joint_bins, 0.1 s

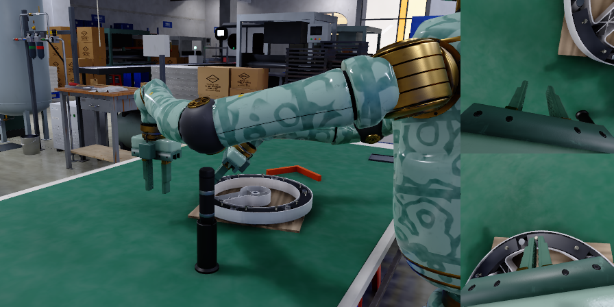R joints 68 -11 -58 50 54 -63 23, 646 140 57, 45 45 -77, 71 -71 0, 6. L joints 79 39 -62 65 108 -117 -9, 612 341 97, -1 1 -100, -93 -36 1, 38. Torso joints 258. Base. Camera -173 842 417, 71 -66 -25, -68 -73 1

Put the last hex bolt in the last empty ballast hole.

128 128 128 127 128 128 127 0 128 128 128 128 128 128 128 87 128 128 128 128
